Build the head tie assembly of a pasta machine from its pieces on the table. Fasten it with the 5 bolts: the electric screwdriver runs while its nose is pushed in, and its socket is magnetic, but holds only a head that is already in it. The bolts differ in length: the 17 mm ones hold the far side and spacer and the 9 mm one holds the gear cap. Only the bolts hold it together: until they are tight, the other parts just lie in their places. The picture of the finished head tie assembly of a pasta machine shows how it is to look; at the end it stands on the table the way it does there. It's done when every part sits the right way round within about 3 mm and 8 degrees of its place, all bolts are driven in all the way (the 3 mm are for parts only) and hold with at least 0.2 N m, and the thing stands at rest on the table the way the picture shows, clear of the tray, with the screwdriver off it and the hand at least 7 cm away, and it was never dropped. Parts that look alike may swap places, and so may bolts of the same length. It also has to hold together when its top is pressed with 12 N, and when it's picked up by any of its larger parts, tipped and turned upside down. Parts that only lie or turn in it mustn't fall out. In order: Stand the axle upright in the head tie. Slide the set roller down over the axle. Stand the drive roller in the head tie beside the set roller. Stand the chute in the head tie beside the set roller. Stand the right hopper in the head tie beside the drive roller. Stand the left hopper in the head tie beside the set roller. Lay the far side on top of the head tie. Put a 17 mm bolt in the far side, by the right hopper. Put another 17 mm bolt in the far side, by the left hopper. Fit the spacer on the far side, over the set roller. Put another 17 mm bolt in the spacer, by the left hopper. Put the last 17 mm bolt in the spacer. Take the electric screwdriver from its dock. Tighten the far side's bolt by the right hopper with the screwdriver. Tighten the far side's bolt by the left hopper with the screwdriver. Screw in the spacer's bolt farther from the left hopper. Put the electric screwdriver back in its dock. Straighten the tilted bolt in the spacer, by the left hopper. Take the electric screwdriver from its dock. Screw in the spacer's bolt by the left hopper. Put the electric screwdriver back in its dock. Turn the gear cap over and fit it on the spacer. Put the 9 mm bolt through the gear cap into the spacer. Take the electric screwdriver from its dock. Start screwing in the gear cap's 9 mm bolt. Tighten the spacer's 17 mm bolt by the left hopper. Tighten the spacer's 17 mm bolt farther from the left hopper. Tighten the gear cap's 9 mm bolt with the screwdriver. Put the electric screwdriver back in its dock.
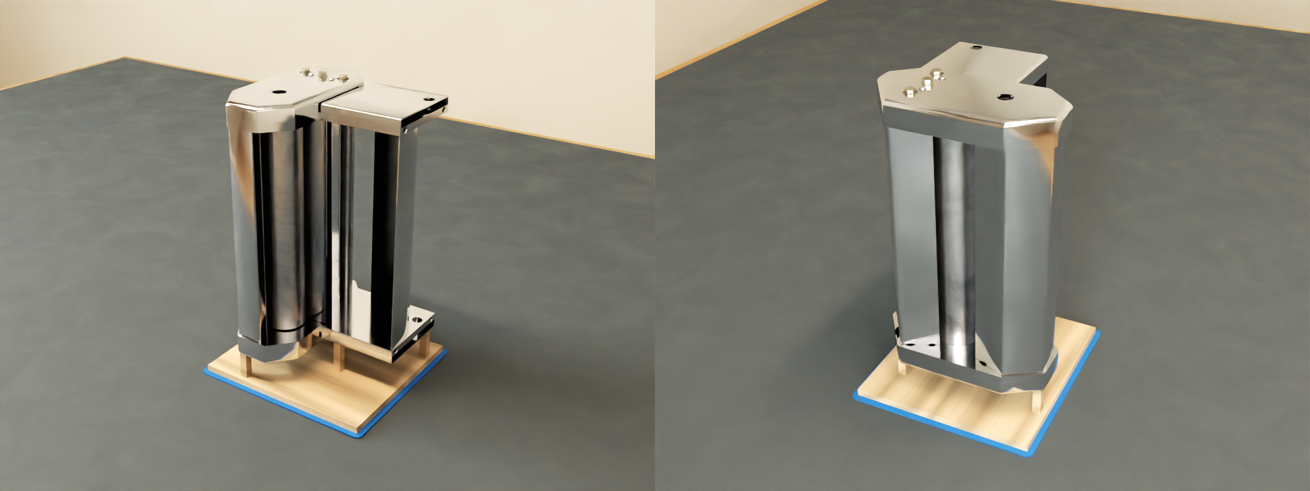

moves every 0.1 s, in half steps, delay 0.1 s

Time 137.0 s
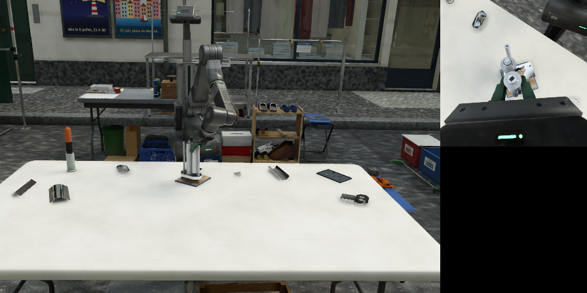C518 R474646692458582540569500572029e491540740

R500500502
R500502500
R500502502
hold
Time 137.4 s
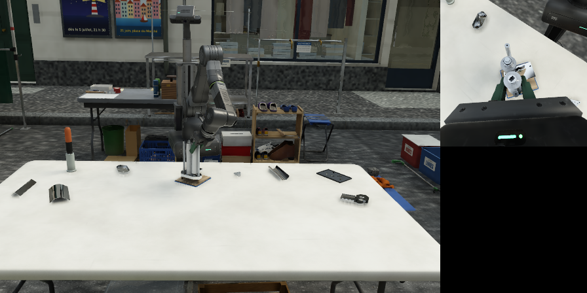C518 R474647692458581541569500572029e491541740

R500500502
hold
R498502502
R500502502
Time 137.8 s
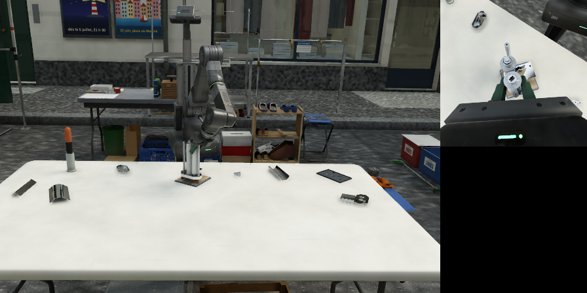C518 R474648693458581541569500572029e491542739

R500502500
R500500500
R500500500
R500502500
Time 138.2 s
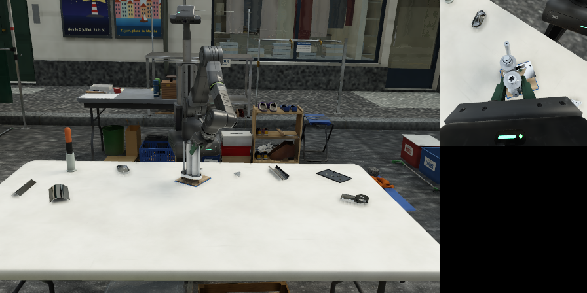C518 R474649692458581541569499572029e492542739

hold
R500498502
hold
hold
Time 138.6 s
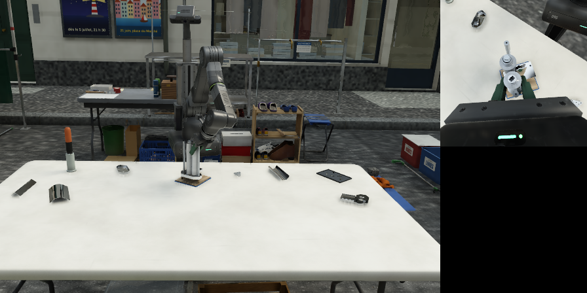C518 R474649692458581541569499572029e492542739

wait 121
R498498500498500500500
R498498502498500500514
R498498502498500500505
hold
hold
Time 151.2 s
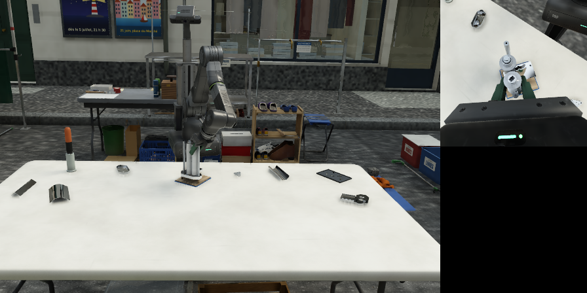C518 R474649693458581541569500572029e492542739

hold
hold
R502494500
R508482494
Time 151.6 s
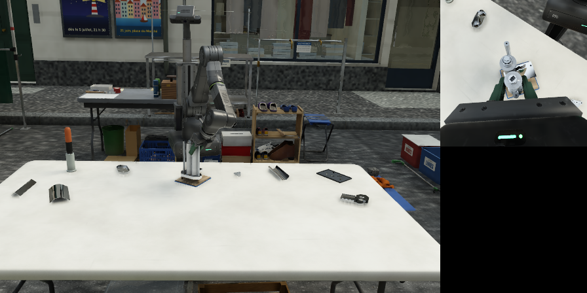C518 R474649693458581540569500572034e492542739

R513468489
R517456485
R517446485
R511440489
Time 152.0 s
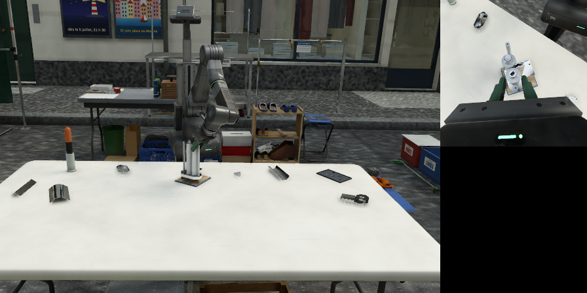C518 R477643690458581540569500572034e492541740

R506438496
R500442500
R498456502502500500500
R498478502
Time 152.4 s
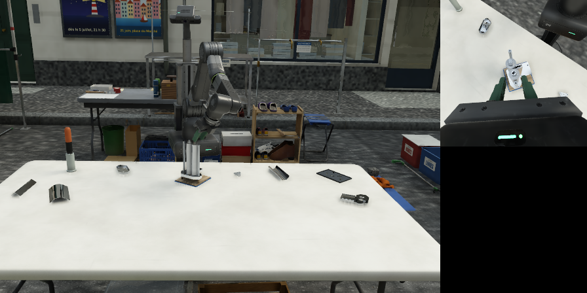C518 R478629688458581540569500572034e491537745

hold
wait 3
R500498502
hold
B499494500
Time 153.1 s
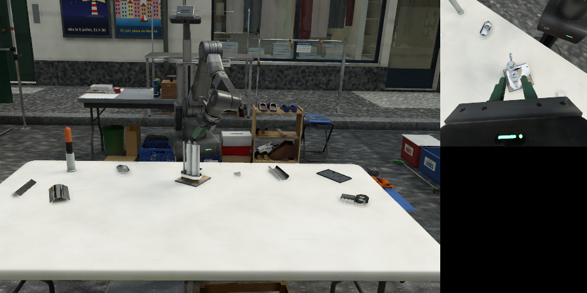C518 R478627688458581541569499572034e491537745

B496483500
B492470500
R492498502 B489458500
B488449500
